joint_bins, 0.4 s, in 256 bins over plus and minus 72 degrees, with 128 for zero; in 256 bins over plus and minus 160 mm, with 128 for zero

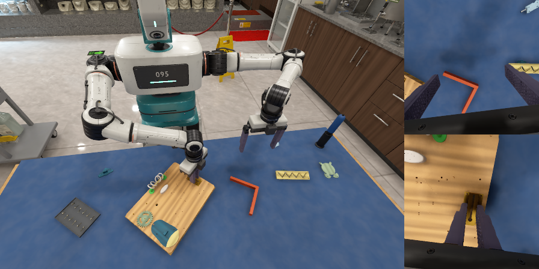R joints 87 -5 -107 82 -90 73 -141, 395 88 33, 0 0 -100, -73 68 0, 18. L joints 114 78 -109 119 -84 92 -140, 369 360 178, 0 0 -100, 1 100 0, 128. Torso joints 333. Base. Camera 802 39 768, -67 13 -73, 16 99 2

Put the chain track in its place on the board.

128 128 128 128 128 128 128 60 128 128 128 128 128 128 128 255 128 128 128 128
